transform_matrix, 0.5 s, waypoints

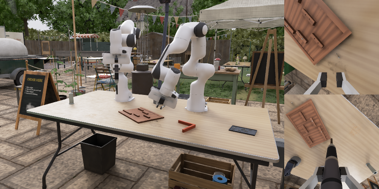R 451 -160 355, 0 0 -100, 55 -84 0, 30. L 469 197 108, -1 -38 -92, -22 90 -37, 18. Camera 1811 738 511, -87 -44 -21, -45 89 0
right matrix: 0.835 0.550 0.004 0.451 0.550 -0.835 -0.001 -0.160 0.003 0.003 -1.000 0.355; gripper: 0.030
left matrix: -0.976 -0.218 -0.005 0.469 -0.199 0.901 -0.385 0.197 0.088 -0.374 -0.923 0.108; gripper: 0.018

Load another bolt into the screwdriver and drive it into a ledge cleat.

right matrix: 0.835 0.550 0.005 0.451 0.550 -0.835 0.000 -0.160 0.004 0.003 -1.000 0.356; gripper: 0.000
left matrix: -0.975 0.224 0.004 0.474 0.224 0.974 -0.043 0.181 -0.013 -0.041 -0.999 0.097
